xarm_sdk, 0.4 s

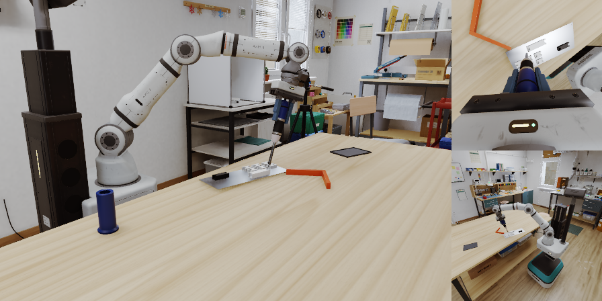R 410 -473 949, -29 6 -95, -83 48 28, 33. Base. Camera -617 -1092 1147, 74 62 -25, 64 -76 0
arm.set_servo_cartesian([409.7, -472.5, 949.1, 163.4, -5.2, -118.4])
arm.set_gripper_position(252)
base.move(0.0, 0.0, 0.0)

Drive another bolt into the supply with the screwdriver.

arm.set_servo_cartesian([397.4, -446.7, 961.9, 178.6, -0.4, -119.1])
arm.set_gripper_position(0)
base.move(0.1, 0.0, 0.0)
